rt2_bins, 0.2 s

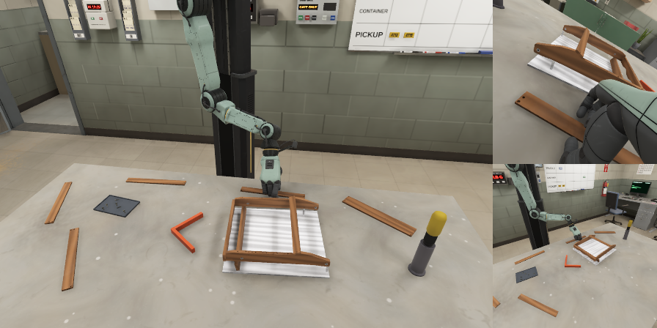R 173 514 -2, -9 11 -99, 89 46 -3, 24, tips 22 26 129, 22 87 130, 8 52 90, -14 49 80. Base. Camera 1011 1070 768, -64 -55 -53, -65 76 -1

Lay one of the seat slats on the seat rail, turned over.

0 128 128 128 128 128 128 214 128 129 128 128 126 128 128 128 128 128 128 128 128 128 128
